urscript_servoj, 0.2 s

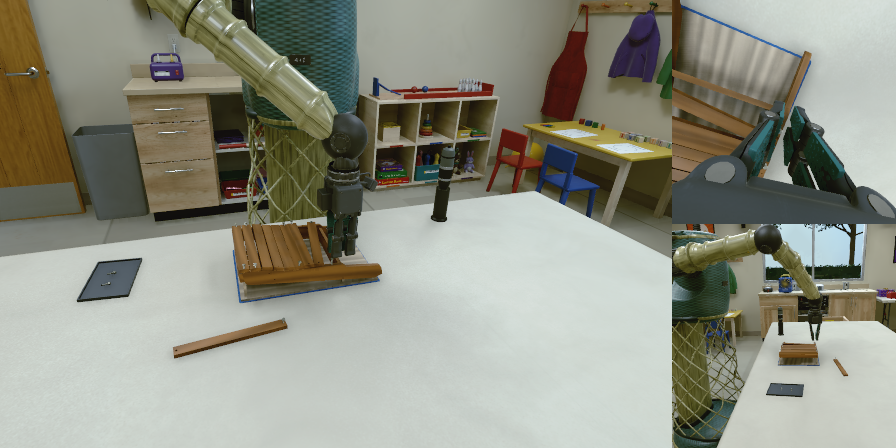R joints 101 10 51 92 102 53 148, 722 80 94, 0 0 -100, 96 27 0, 12. Torso joints 743. Base. Camera 1463 4 517, -89 8 -45, 8 100 2
servoj([1.7667, 0.1726, 0.8839, 1.6090, 1.7826, 0.9259, 2.5904])
rq_move(228)
set_torso([0.743])
set_base([0.000, 0.000, 0.0000])

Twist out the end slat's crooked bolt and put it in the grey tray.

servoj([1.7606, 0.1705, 0.8806, 1.6051, 1.7785, 0.9213, 2.5910])
set_base([0.000, 0.000, -0.0002])
